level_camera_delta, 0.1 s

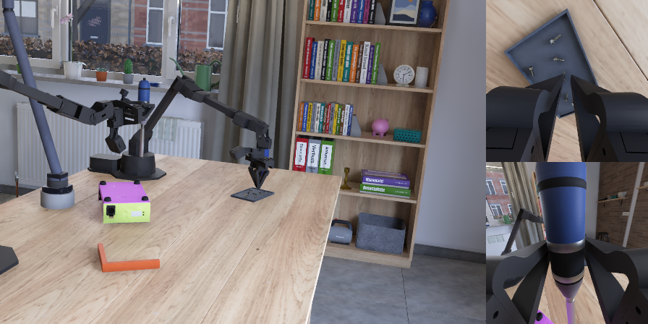R -262 206 1578, 61 -9 79, 79 1 -61, 34. L 88 499 1886, 0 100 0, 45 0 -89, 9. Camera 1298, 2 22 98, 100 -7 0

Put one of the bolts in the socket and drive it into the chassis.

R500500500500500500496 L500507501500499500500
